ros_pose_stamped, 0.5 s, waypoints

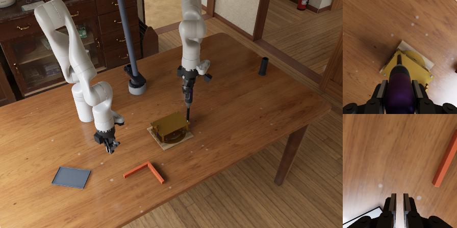R 430 -353 122, 1 0 -100, 94 34 1, 10. L 440 51 270, 1 -1 -100, 59 -81 2, 34. Camera 1343 -610 1194, -61 39 -69, 53 85 0
right_pose: {position: {x: 0.4303, y: -0.3528, z: 0.1220}, orientation: {x: 0.575, y: 0.818, z: 0.004, w: 0.002}}
right_gripper: {position: 0.0100}
left_pose: {position: {x: 0.4404, y: 0.0510, z: 0.2696}, orientation: {x: 0.950, y: 0.311, z: 0.003, w: 0.008}}
left_gripper: {position: 0.0338}

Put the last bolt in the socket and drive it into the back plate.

right_pose: {position: {x: 0.4304, y: -0.3527, z: 0.1218}, orientation: {x: 0.575, y: 0.818, z: 0.003, w: 0.002}}
left_pose: {position: {x: 0.4407, y: 0.0494, z: 0.2622}, orientation: {x: 0.950, y: 0.311, z: 0.003, w: 0.009}}
left_gripper: {position: 0.0000}
